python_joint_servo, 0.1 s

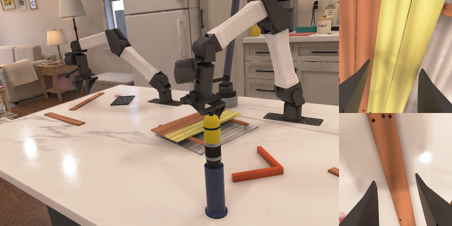R joints -75 48 52 80 90 84, 225 -734 57, 0 0 -100, 37 -93 0, 52. L joints 34 16 101 59 80 20, 293 90 61, -5 -18 -98, 24 95 -19, 66. Camera 1110 585 411, -73 -60 -32, -61 79 -10
right.servo_j([-1.302, 0.833, 0.905, 1.403, 1.568, 1.462])
right.gripper.move(0.052)
left.servo_j([0.591, 0.271, 1.769, 1.038, 1.393, 0.350])
left.gripper.move(0.066)

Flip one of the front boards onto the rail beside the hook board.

left.servo_j([0.605, 0.254, 1.774, 1.041, 1.393, 0.369])
